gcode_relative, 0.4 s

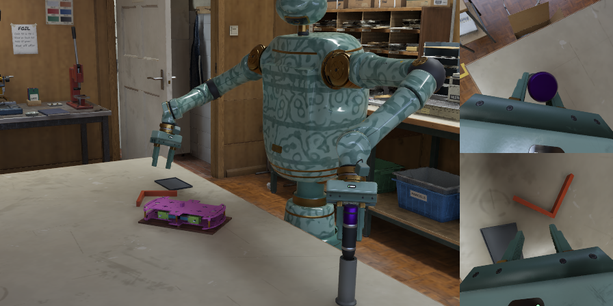R 434 -344 108, 28 14 -95, 94 16 30, 52. L 387 653 164, 31 37 -87, 77 -64 0, 31. Base. Camera 1195 1557 626, -47 -85 -23, -88 48 1

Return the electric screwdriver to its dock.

T2 G91 G1 X-2.6 Y6.8 Z0.1 A0.0 B0.0 C0.0 S0.0
